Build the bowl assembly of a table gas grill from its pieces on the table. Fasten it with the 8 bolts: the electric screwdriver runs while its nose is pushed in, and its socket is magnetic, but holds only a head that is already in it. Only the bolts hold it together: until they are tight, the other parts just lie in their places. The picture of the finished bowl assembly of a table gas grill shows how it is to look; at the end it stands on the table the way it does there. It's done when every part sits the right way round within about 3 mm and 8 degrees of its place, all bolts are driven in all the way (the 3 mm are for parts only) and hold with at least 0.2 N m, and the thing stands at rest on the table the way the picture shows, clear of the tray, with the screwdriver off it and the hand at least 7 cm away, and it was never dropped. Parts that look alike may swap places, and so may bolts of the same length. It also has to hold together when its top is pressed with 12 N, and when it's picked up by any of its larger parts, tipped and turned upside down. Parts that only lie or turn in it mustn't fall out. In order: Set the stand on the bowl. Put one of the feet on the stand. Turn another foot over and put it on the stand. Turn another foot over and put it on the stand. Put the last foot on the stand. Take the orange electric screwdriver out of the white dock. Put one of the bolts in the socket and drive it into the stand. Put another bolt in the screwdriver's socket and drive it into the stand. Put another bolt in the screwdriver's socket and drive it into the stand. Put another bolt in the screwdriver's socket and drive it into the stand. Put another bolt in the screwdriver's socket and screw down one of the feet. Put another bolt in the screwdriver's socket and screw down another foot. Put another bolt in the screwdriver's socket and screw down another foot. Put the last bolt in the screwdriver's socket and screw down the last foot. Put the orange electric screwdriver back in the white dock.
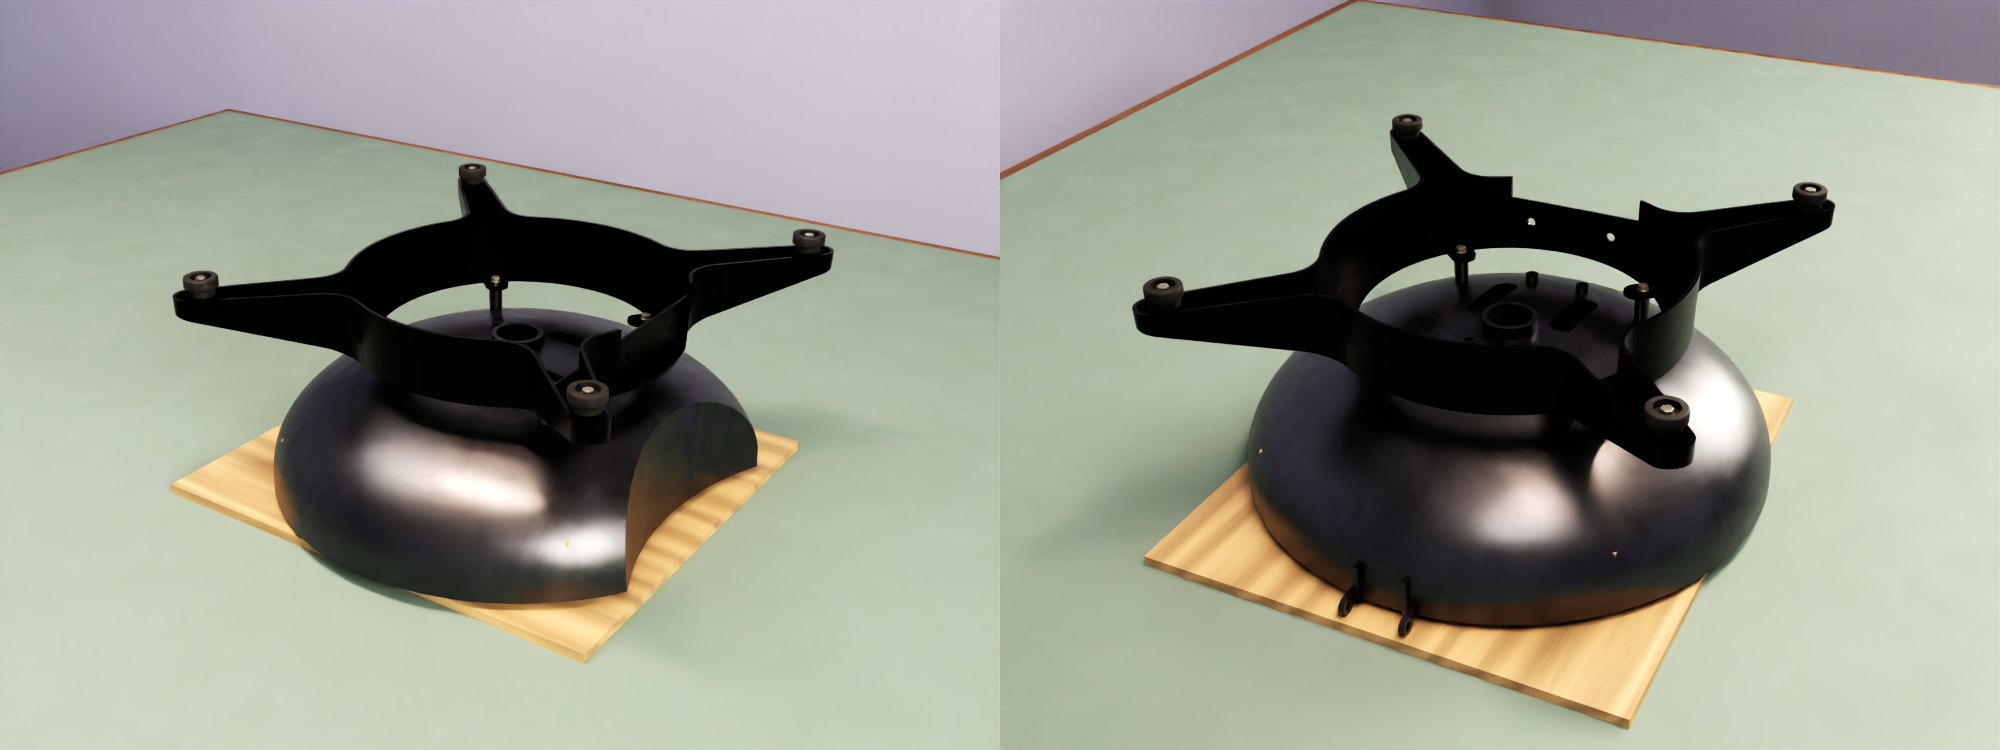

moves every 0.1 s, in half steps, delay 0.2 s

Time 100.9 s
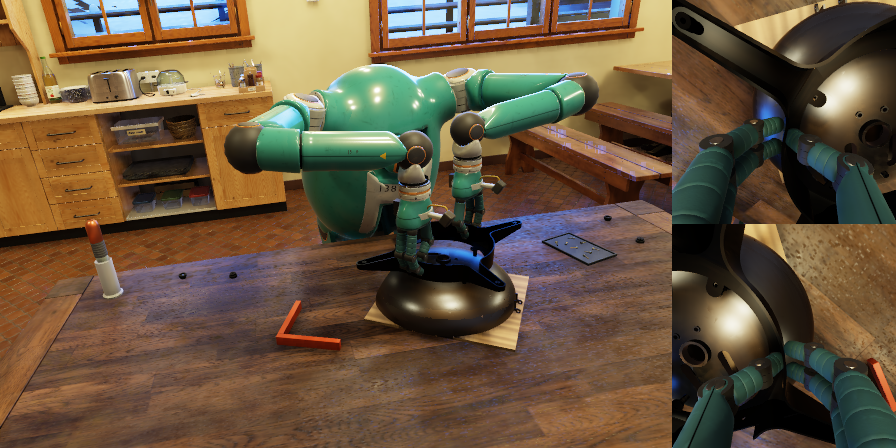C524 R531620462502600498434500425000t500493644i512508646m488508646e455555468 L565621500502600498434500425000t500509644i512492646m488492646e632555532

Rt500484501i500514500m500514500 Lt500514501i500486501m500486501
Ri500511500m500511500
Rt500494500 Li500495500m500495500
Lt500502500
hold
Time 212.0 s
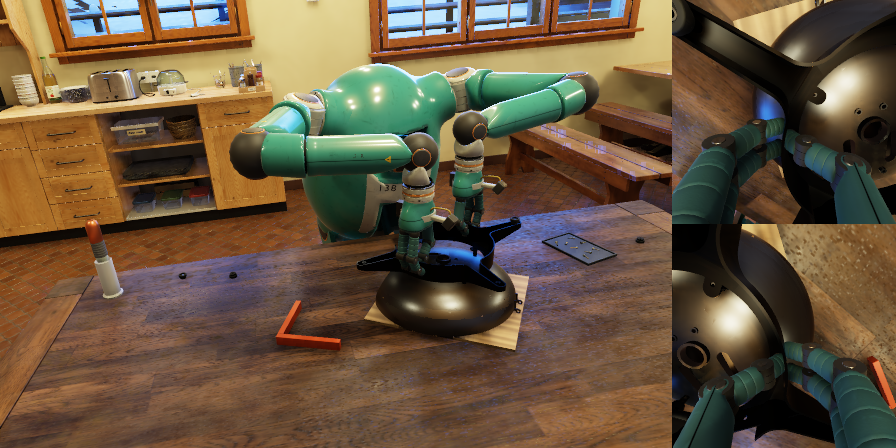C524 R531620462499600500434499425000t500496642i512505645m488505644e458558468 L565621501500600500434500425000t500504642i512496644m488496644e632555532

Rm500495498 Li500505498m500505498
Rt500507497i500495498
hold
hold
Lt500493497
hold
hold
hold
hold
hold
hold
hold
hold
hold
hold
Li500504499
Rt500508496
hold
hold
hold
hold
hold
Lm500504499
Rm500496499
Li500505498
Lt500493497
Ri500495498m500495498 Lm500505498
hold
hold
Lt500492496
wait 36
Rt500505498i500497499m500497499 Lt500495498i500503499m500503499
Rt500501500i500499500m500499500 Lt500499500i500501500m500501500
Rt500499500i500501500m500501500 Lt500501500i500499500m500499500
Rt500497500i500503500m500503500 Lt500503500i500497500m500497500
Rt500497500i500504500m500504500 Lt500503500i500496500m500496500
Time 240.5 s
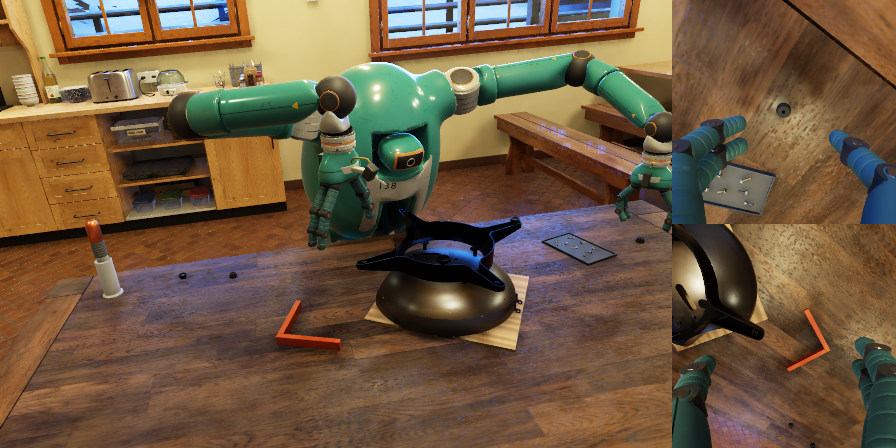C524 R496592456500600500434500425126t500425645i512574646m488574646e427542483 L683636530500600500563500422075t500551646i512459643m488460642e662551596

L506534504t500491491i500511495m500510496
L507542506t500490488i500509498m500508499
L509544505t500489489
L505542502t500490493i500503500
L502536499t500492497
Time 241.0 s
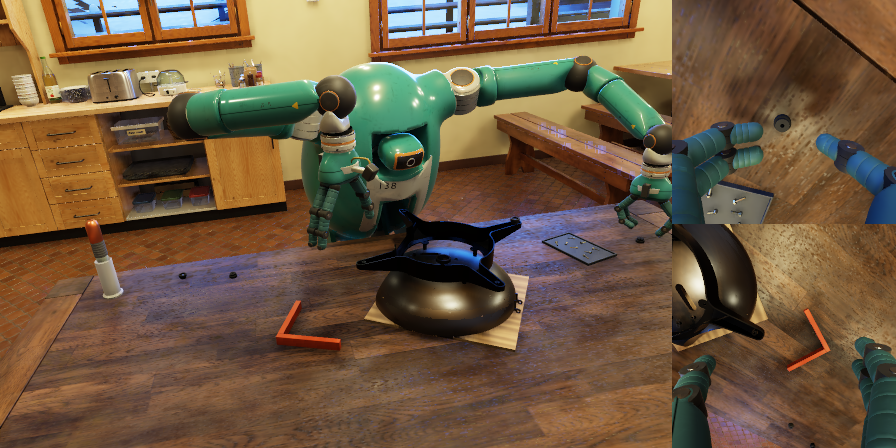C524 R496592456500600500434500425126t500425645i512574646m488574646e427542483 L685645530500600500563500422043t500536635i512476631m488476631e662554595

L501526502t500494499m500501500
L501516502t500495500
L501506502
hold
hold
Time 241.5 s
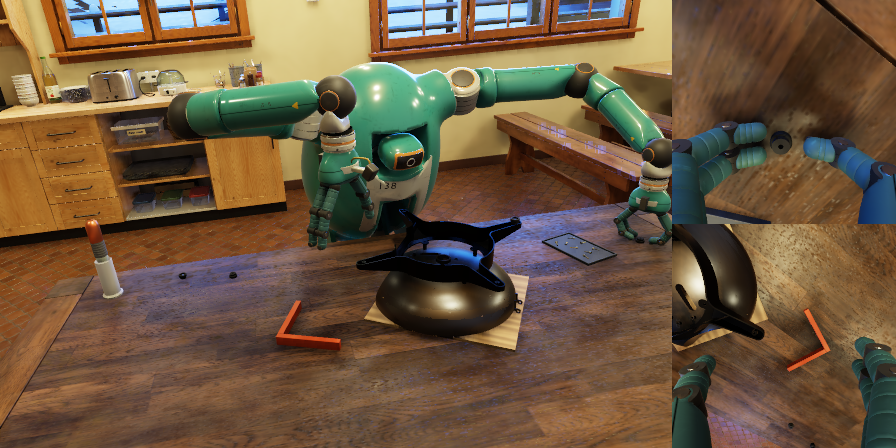C524 R496592456500600500434500425126t500425645i512574646m488574646e427542483 L685652531500600500563500422030t500525630i512478631m488478631e662558593

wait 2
L500502500
L499502498
L499504498
L499504498
L500506500
L500500500
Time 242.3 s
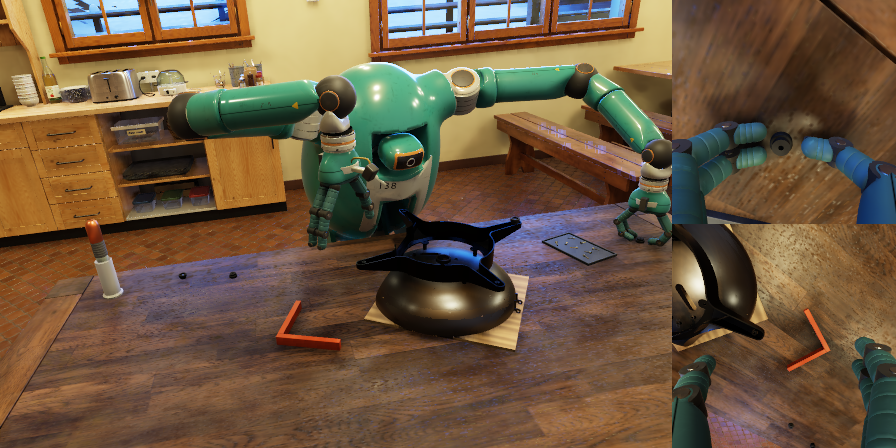C524 R496592456500600500434500425126t500425645i512574646m488574646e427542483 L685653531500600500563500422029t500523630i512478631m488478631e662558592

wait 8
Li500501500m500501500
L500498500
L498492501t500498499i500502499m500502499
L499490498t500496498i500504499m500504499
hold
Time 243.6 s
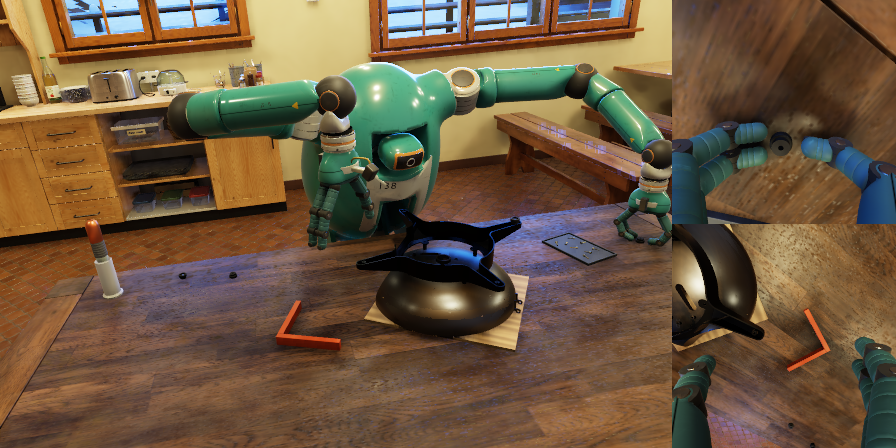C524 R497592456500600500434500425126t500425645i512574646m488574646e427542483 L685652531500600500563500422028t500523630i512478631m488479631e662559592

L500500500
Lt500498500i500502500m500502500
Li500502500m500502500
Lt500498500
Lt500498500i500502500m500502500
Lt500498500i500502500m500502500
Li500502500m500502500
Lt500498500i500502500m500502500
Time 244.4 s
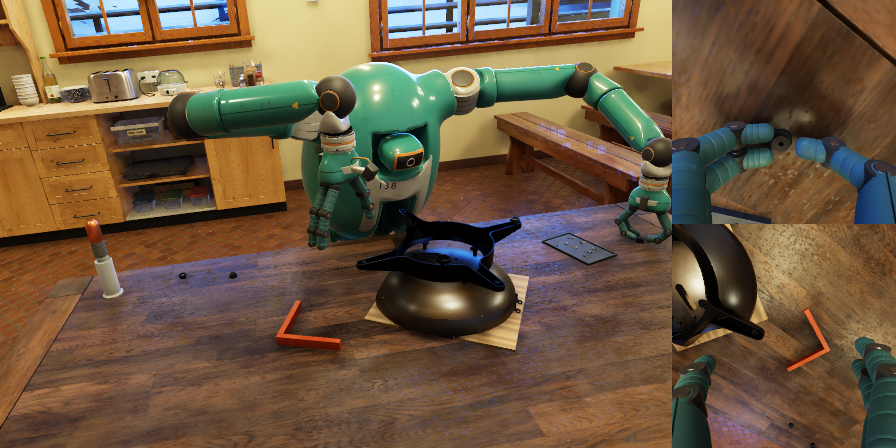C524 R496592456500600500434500425126t500425645i512574646m488574646e427542483 L685651530500600500563500422015t500517628i512484630m488485630e662558593

Lt500498499i500502499m500502499
Lt500498499i500502499m500502499
Lt500498500i500502500m500502500
hold
Lt500498500i500502500m500502500
Li500502500m500502500
hold
Lt500498500i500502500m500502500
hold
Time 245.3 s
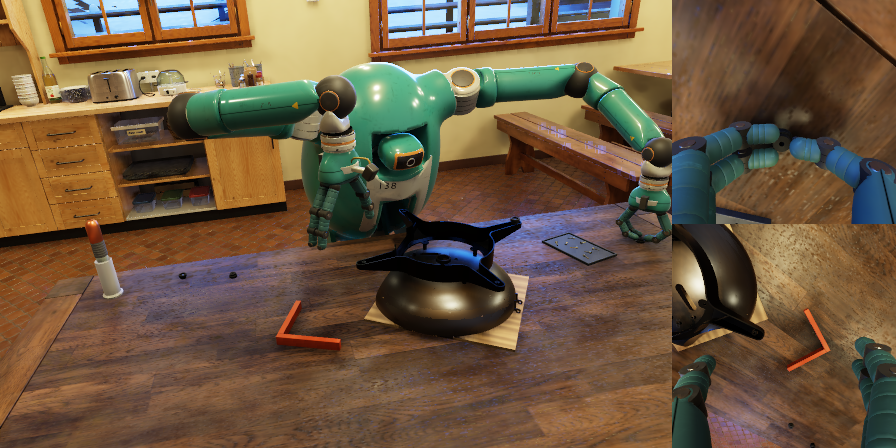C524 R496592456500600500434500425126t500425645i512574646m488574646e427542483 L685651531500600500563500422008t500513628i512488629m488489629e662558593

Li500502500m500502500
Lt500498499m500503499
hold
Lt500497499i500502499
Lm500503499
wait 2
Lm500504499
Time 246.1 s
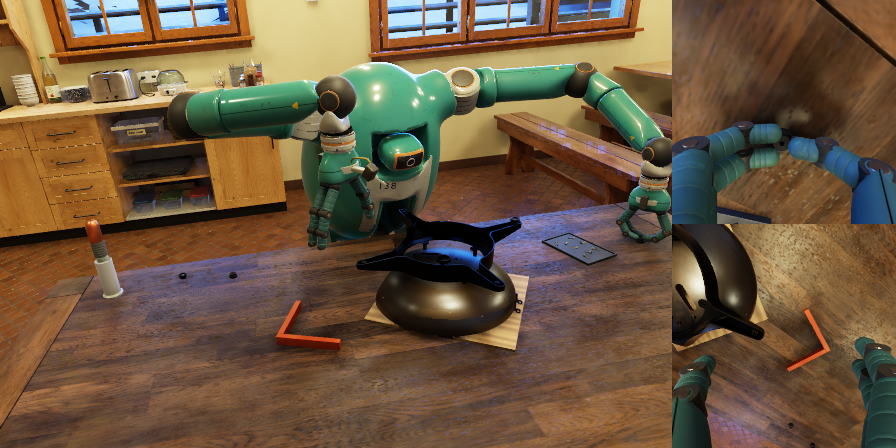C524 R496592456500600500434500425126t500425645i512574646m488574646e427542483 L685651531500600500563500422006t500512628i512490630m488489630e662558593

hold
hold
hold
hold
Lm500504498
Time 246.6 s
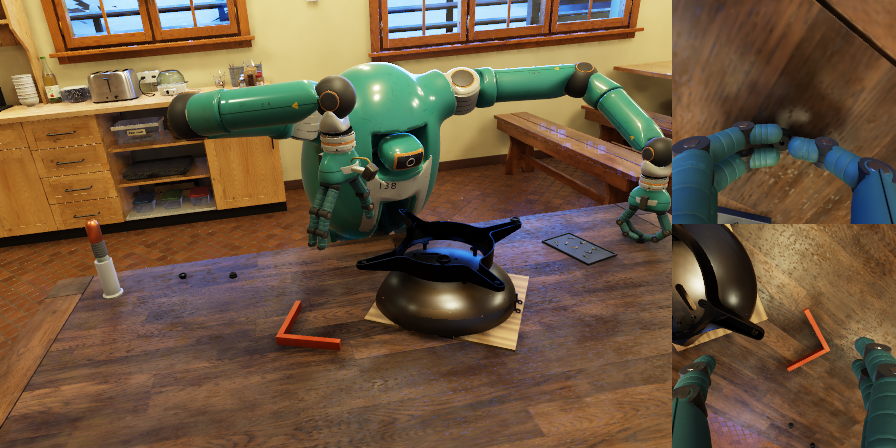C524 R496592456500600500434500425126t500425645i512574646m488574646e427542483 L685651531500600500563500422005t500512628i512490629m488489630e662558593

hold
Li500501500
hold
hold
Lt500497499
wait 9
Lm500505498
hold
hold
hold
hold
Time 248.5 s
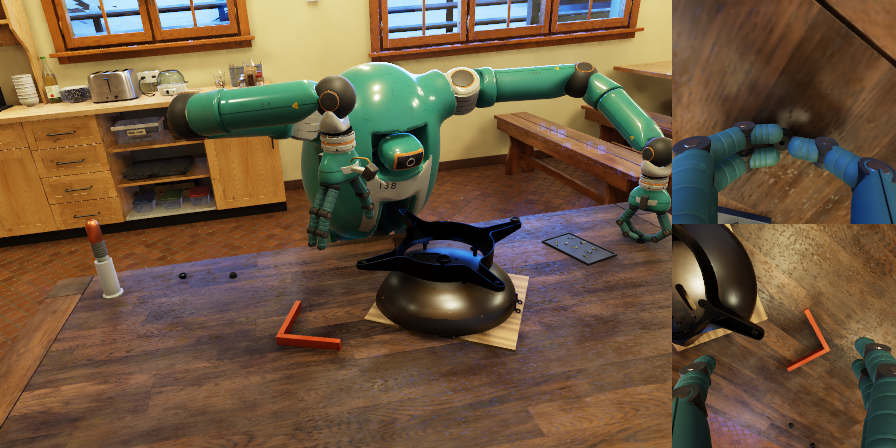C524 R496592456500600500434500425126t500425645i512574646m488574646e427542483 L685651530500600500563500422005t500512628i512491629m488489631e662558593

R503500501t500506500i500493500m500494500 L500496500
R512498501502498495500t500512500i500487500m500488500 L497482499i500501501
R526496504505494487500t500512500i500488500m500488500 L491464495500500504500m500505497
R538494507508492479500t500510500i500489500m500489500 L475450483495498513500t500497499i500501500
R547492507511490475500t500507500i500488500m500489500 L459446473492496521500
R553490509512488473500t500505500i500488500m500489500 L450450468490494527500t500496499i500502499m500505497
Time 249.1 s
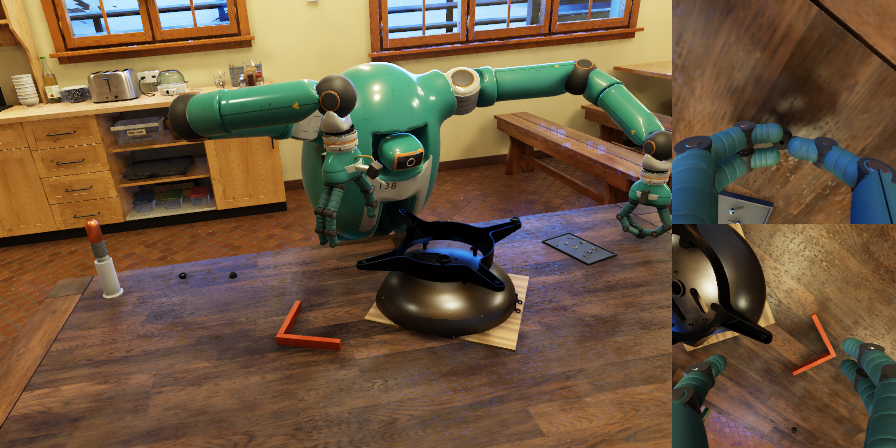C524 R500592456506600502436506423108t500437646i512561647m488562647e428542483 L684646530497600500563501422005t500512629i512491631m488490631e662556594

R554492508511488471500t500505500i500488500m500489500 L447452465487494530500
R555492510510488469500t500506500i500488496m500489498 L447452465487496530500
R555492510509488467500t500508500i500488491m500489493 L447452465487496530500
R557492509507488468500t500509500i500487485m500488488 L447456465488494532500t500496498
R556492507507490468500t500509498i500489488m500488486 L445458466488494532500
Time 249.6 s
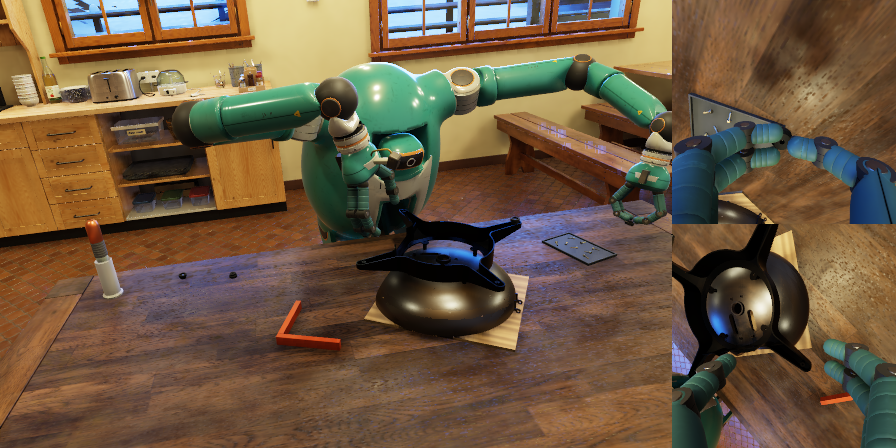C524 R515589459531594514449529419081t500446646i512542645m488545646e429545481 L669632521473596489565509425004t500512630i512491631m488490631e662553595

R557494509507490468500t500509494i500490493m500489491 L447456465488496532500
R557496509507490468500t500509490i500490497m500489495 L447454465490496531500
R557496509505490469500t500510487i500494499m500491498e511522491 L447454465490496531500
R555496510505490469500t500511489i500495499m500494499 L446456463490496531500
R555492510505492467500t500509493i500498500 L446458463491496533500e500504487
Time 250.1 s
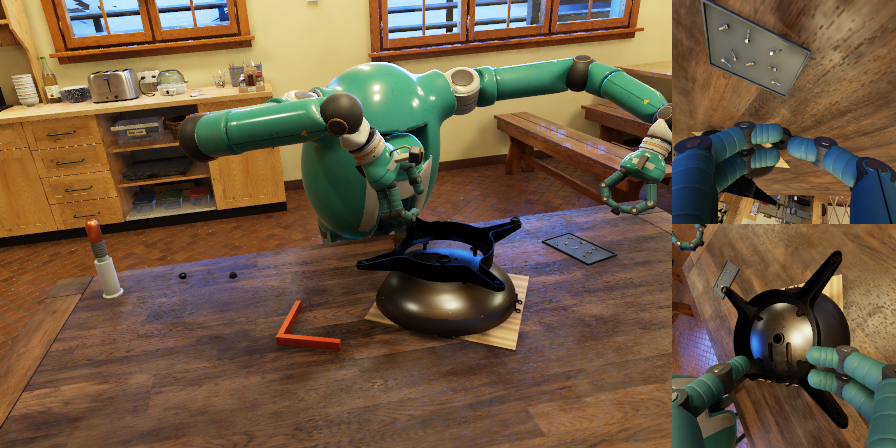C524 R532587462555580524469547417047t500461638i512525631m488526631e432551478 L654619511448582477564521426004t500512630i512491631m488490631e662554594

R556492512505492467500t500507497e514534491 L444456464491496533500
R558494511505492467500t500506499 L443456467491496533500
R560488510502492466500t500505500 L447454467488496532500
R558504511505494467500t500505500i500499500m500499500 L448466469490498531500
R557496509502494466500t500507499i500496499m500496499 L447458467490498531500
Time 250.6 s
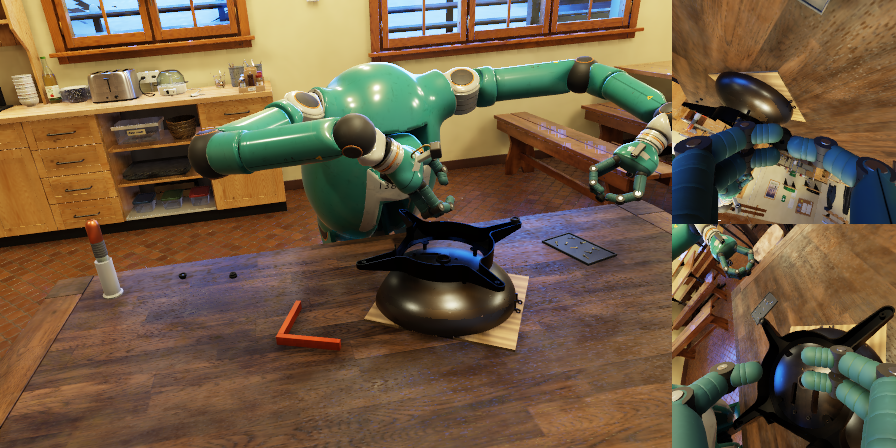C524 R547584465574559533491556418031t500474629i512522631m488522630e436559476 L638606501427561469559532426004t500512630i512491631m488490631e662554591

R555496510502494466500t500509497i500494498m500494498 L445456466491498533500t500496497
R555494510502496466500t500499500i500501500m500501500 L443454467491498533500
R555494510503498468500t500496502 L444454464493498532500
R556494512502496466500t500495502 L443454462493498532500
R558496511502498466500 L443456462491498533500
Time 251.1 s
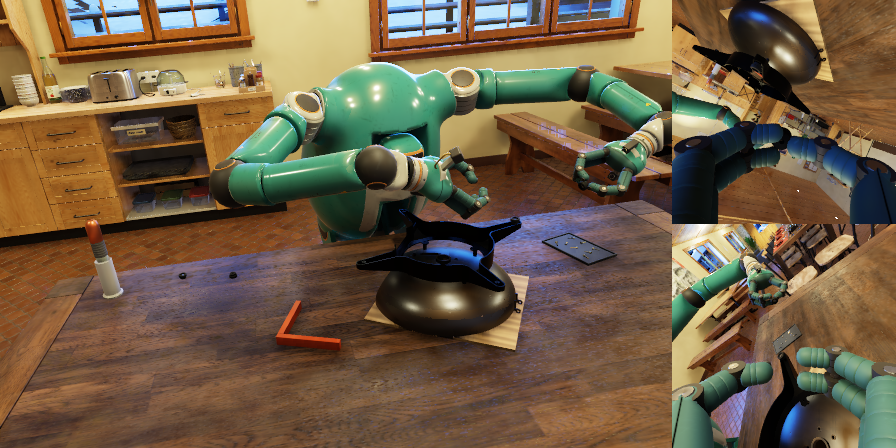C524 R563582467586533538514557419022t500481628i512519630m488519630e444574474 L623594492414535463549542424004t500512629i512491631m488490631e662559587

R560496510503498468500e549560506 L441458463491498533500
R563496513501498469500 L439460462492498530500
R563496517501500473500 L439466462494498525500
R555500519501502482500 L443480467495500518500
R543498517500500491500 L451492474498500510500
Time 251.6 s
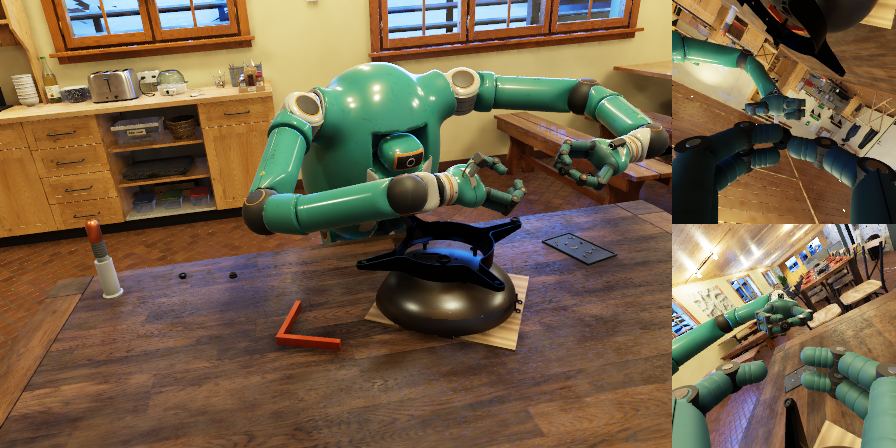C524 R580580471591506541532552421028t500477629i512522630m488522630e457591475 L607582482408506460537549421004t500512629i512491631m488490631e660567580

R531498514 L464498484
R519500509 L478498490
R508502503
L497500499
hold
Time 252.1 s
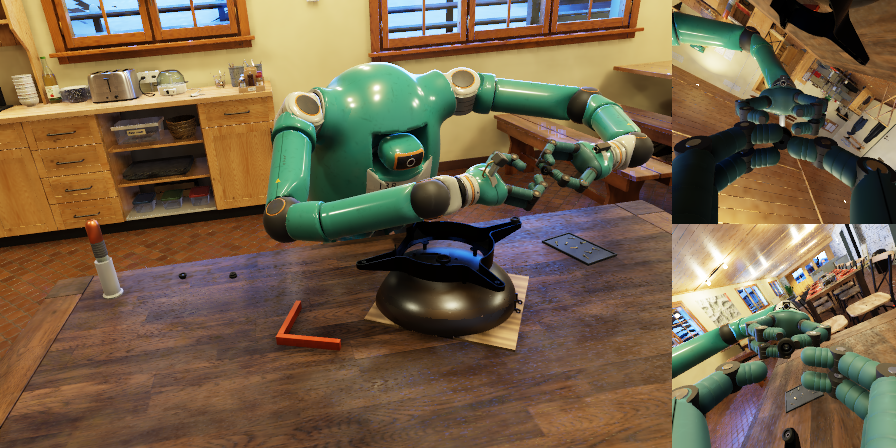C524 R589580474591500541535550421028t500477629i512522630m488522630e467596476 L597580476408500461534550421004t500511629i512491631m488490631e658571574

R500500500
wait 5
R503500501500502500500
R505498502499502503500
R508498503496504506500
R513494505495508509500
R518496510496508511500
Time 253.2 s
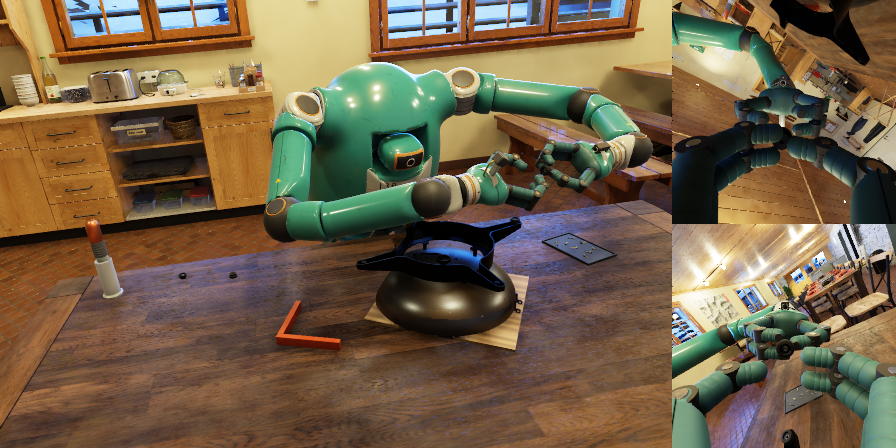C524 R589580474592501540534550420028t500477629i512522630m488522630e467595476 L597580476408500460534550421004t500511629i512491631m488490631e658571574

R520496510495508509500
R521498508497506508500
R520500506
R516502506
R511502504
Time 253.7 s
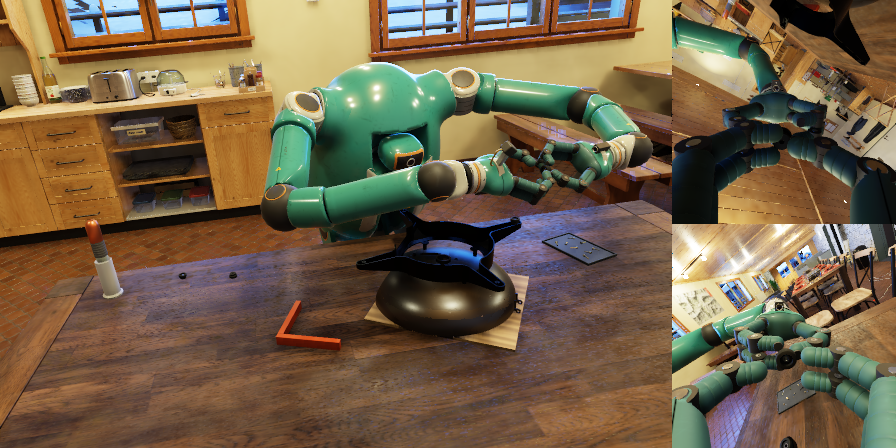C524 R594579476594510533525549417028t500477629i512522630m488522630e467587472 L597580476408500460534550421004t500511629i512491631m488490631e658571574

R505500502
hold
hold
Li500501500
hold
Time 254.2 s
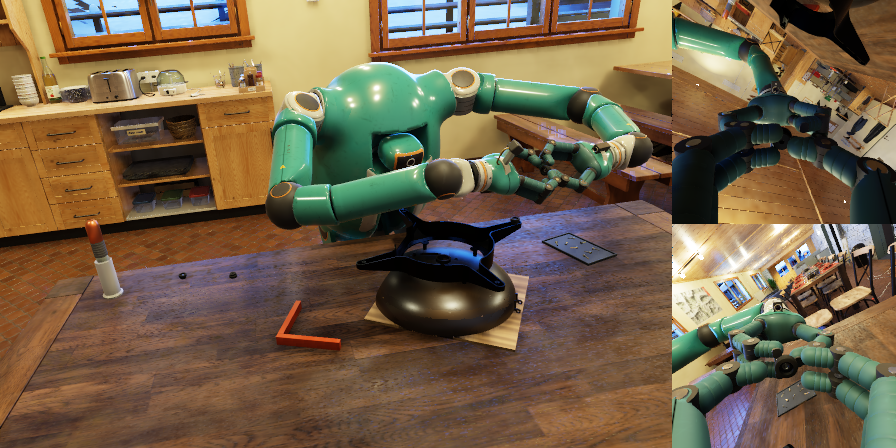C524 R597580477594510533524549416028t500477629i512522630m488522630e470587472 L597580476408500460534550421004t500511629i512491631m488490631e658571574

hold
hold
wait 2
R503500501
R507500501
R509500500t500502500i500499500m500499500
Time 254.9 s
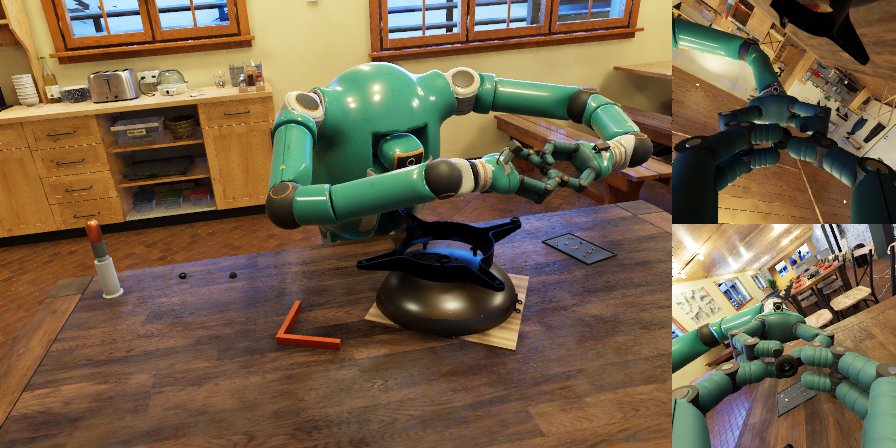C524 R597580477594510533524549416028t500477629i512522630m488522630e470587472 L597580476408500460534550421004t500511629i512491631m488490631e658571574

Rt500504499i500498500m500498500
Rt500505498i500497499m500497499
Rt500503499i500498499m500499499
Rt500502499i500498499m500498499 Li500502499
hold
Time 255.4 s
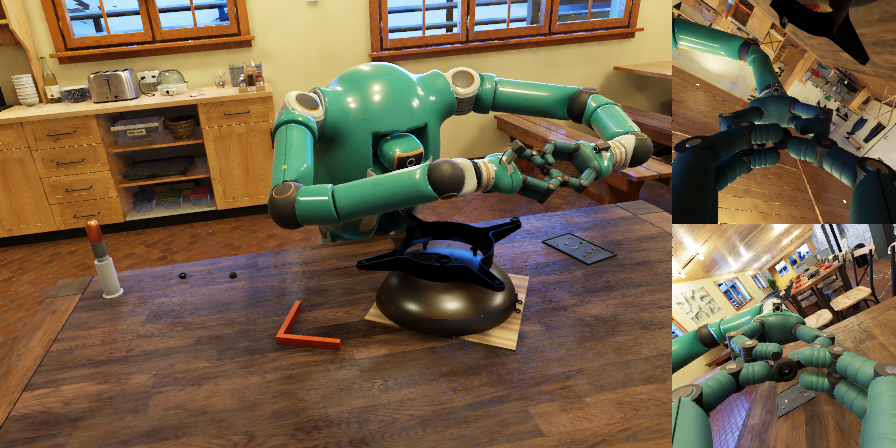C524 R598580477594510533524549416022t500481628i512520630m488520630e471587472 L597580476408500460534551421004t500511629i512491631m488490631e658571574

Rt500501500
Rm500499501 Lt500497498
Rt500501500i500499500m500499500
Rt500502500i500498500m500499500
Rm500498500
Rt500502500
Ri500499500
hold
Ri500499500m500499500 Lt500496498
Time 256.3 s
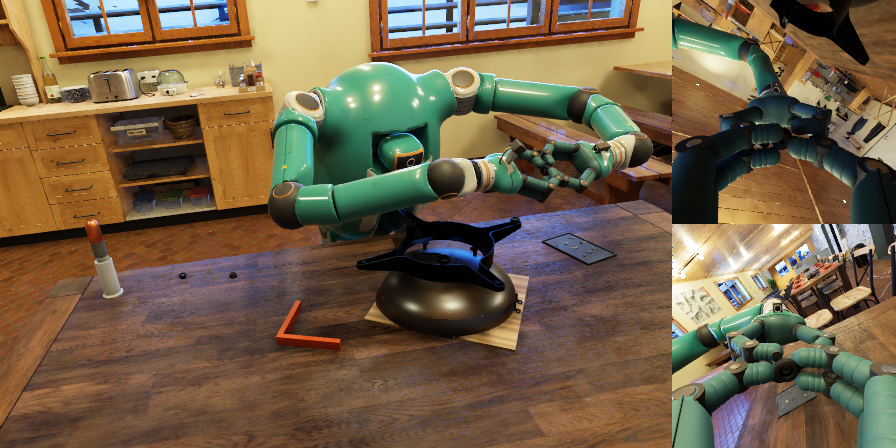C524 R598580477594510533524549416015t500484628i512516629m488516630e471587472 L597580476408500460534551421004t500512629i512491631m488490631e658571574

Rt500502500
Ri500499500m500499500
hold
Rt500502500i500499500m500499500
hold
Ri500498500
Rt500502499m500498499
hold
Rt500503499m500498500
Rm500499500
hold
hold
Ri500498500
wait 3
Rt500503499
Rm500498500
hold
Ri500498499
hold
hold
Lt500498499i500501499m500503498
Lt500499500i500501500m500501500
Lt500501500i500499500m500499500
Lt500503500i500497500m500497500
hold
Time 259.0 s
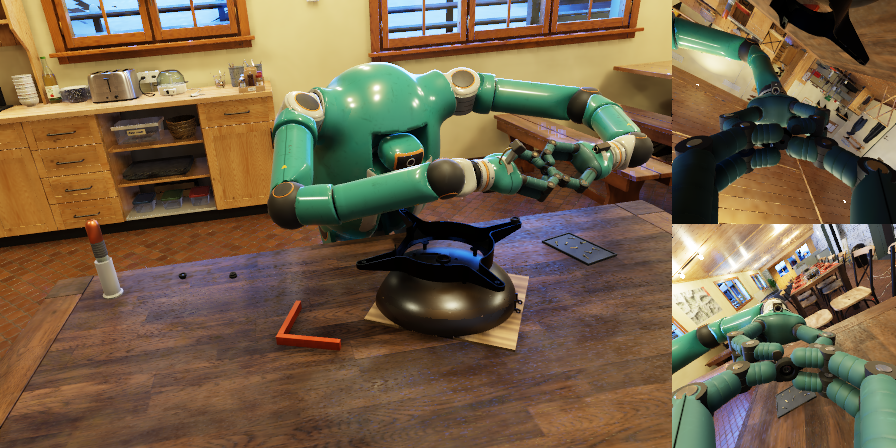C524 R598580477594510533524549416012t500485628i512514630m488514630e471587472 L597580476408500460534551421004t500512629i512491631m488490631e658571573

hold
R501498502t500503499m500498499 Lt500503500i500496500m500494501
Li500495500m500494501
Lm500494501
Lm500495501
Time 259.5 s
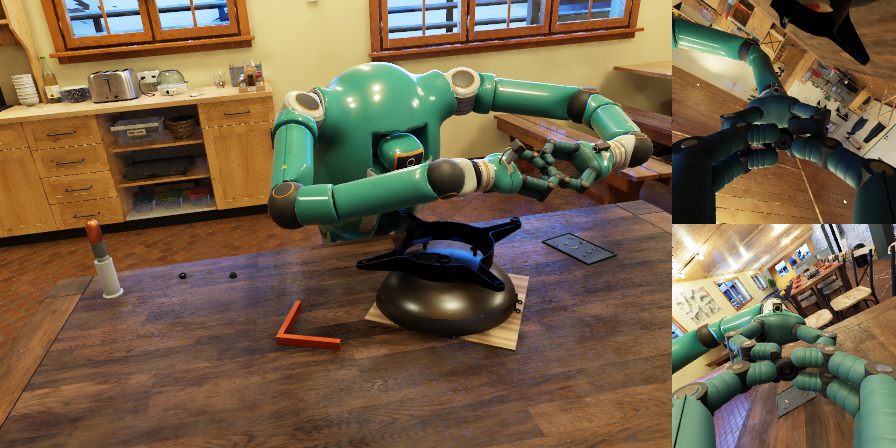C524 R598580477594510533524549416012t500486628i512514630m488514630e471587472 L597580476408500460534551421011t500516629i512488630m488487630e658571574

Lt500503500i500493500m500492501
Li500493500
Li500493500m500493501
Li500496501m500495502
R497500497 L503500503i500500501m500497502
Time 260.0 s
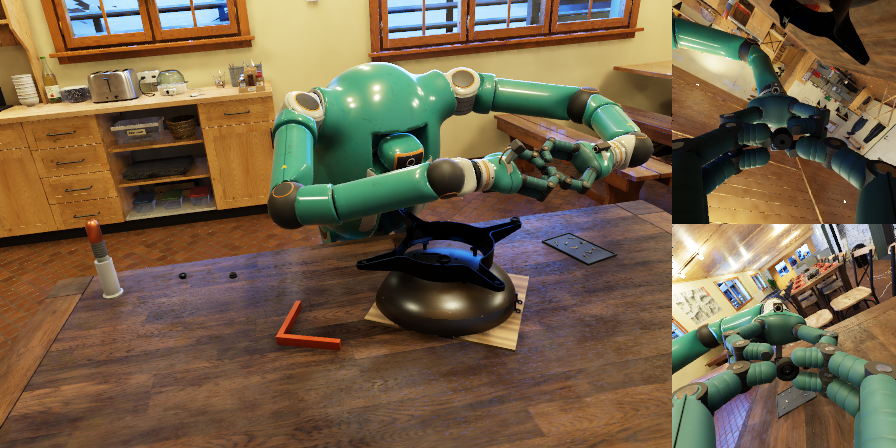C524 R598579477594510533524549416011t500486628i512514630m488514630e471587472 L597580476408500460534551421022t500519629i512480630m488480630e658571574

R483498492498500501500e481490498 L517500508i500502500
R469500486496500506500 L532500516501500497500i500503500m500500501
R460506475489500518500 L547502527504500489500m500503500
R458516466482498528500 L554504537508500479500i500502500m500504499
R463520462477496535500 L550504541514500467500
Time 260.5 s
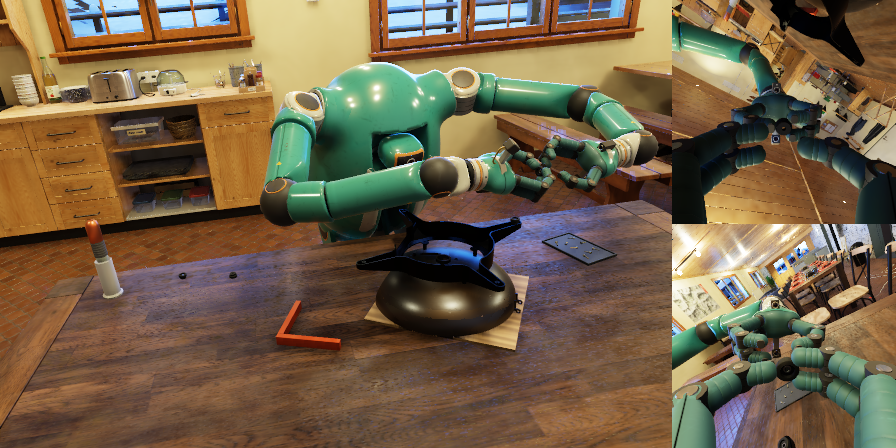C524 R593580475593514533522548415011t500486628i512514630m488514630e467585471 L602580479408502461535550421024t500520629i512480631m488477632e659570575

R468524460476496540500 L542506542516500459500
R469524457475496542500 L534506540519500456500
R467526458475496542500 L529508539521500455500
R470526459475494542500 L529508539522500452500
R471526461476494544500e531442497 L529510539522500452500
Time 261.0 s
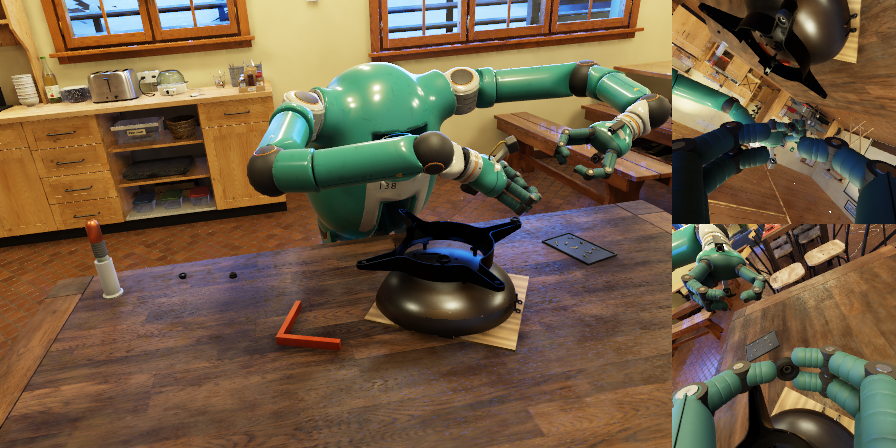C524 R583587464581551529511535407011t500486628i512514630m488514630e464567468 L613583490415537463552547428022t500520629i512481631m488481631e661556585

R473526460476492544500 L529508539520502453500
R473524460477492541500 L527508538520502453500
R471528461478492543500 L526512537522500452500
R473528460480492542500 L524510537520500453500
R472528458480490542500 L527512538520500453500
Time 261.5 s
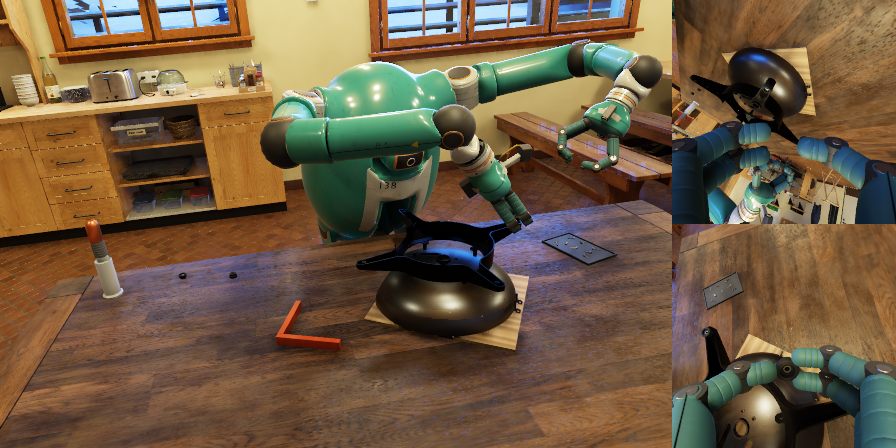C524 R575594453553583519508517402011t500486628i512514630m488514630e472554467 L622586501440576475569533436022t500520629i512481631m488481631e660543590

R473528460481490544500e561470509 L526512537520500453500
R473528462481490544500 L525512535522500452500
R475528465482490541500 L525512535521500455500
R479530470486492533500 L522510529518500463500
R486528480491494524500 L515508522513500472500
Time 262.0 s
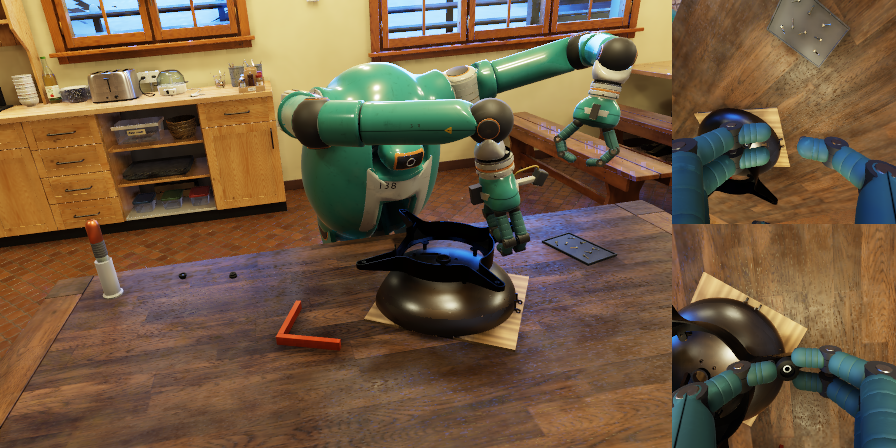C524 R566603442515599505513504401011t500486628i512514630m488514630e488546469 L630590511479597491579512440022t500520629i512481631m488481631e659538590

R495526489495498513500 L509506516508502479500e497490488
R500520496m500497498 L507504510505500487500
L504502505504500494500
hold
Rt500503500m500498499 L499498498
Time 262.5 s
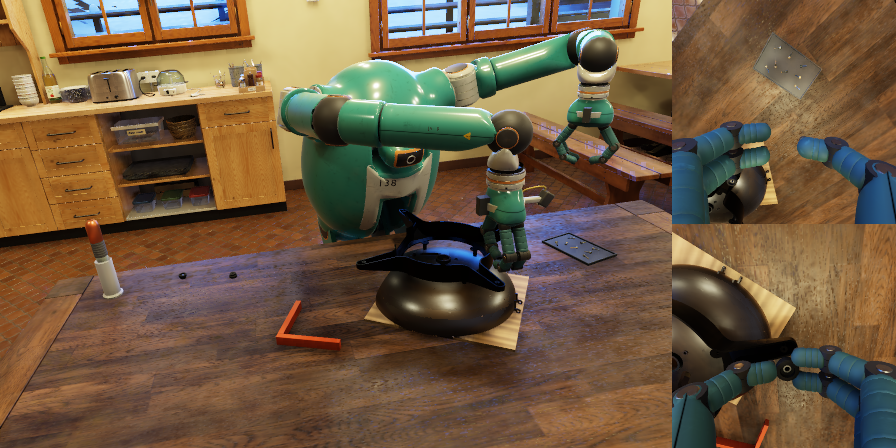C524 R563609438500600500515500401011t500486628i512514630m488514630e497547471 L634592516500600500581500441022t500520629i512481631m488481631e659536587

R500498500
Rt500503499
hold
hold
hold
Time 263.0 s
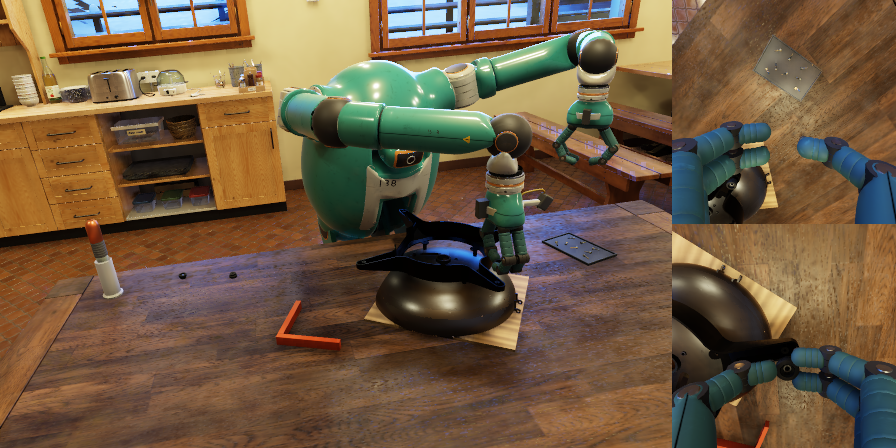C524 R563609438500600500516500401011t500486630i512514630m488514630e497547471 L634592516500600501581500441022t500520629i512481631m488481631e659536586

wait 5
R500504500
R498510501t500503498
R499518503
R501524502
R501524502
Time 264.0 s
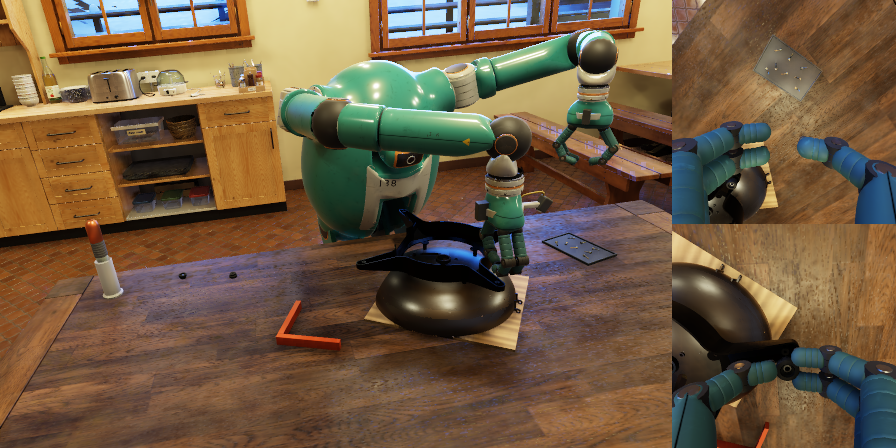C524 R563611438500600500516500401011t500486629i512514630m488514630e496548471 L634592516500600501581500441022t500520629i512481631m488481631e659536586

R499520503
R499514503
R500508500
R500504500
Rm500498500
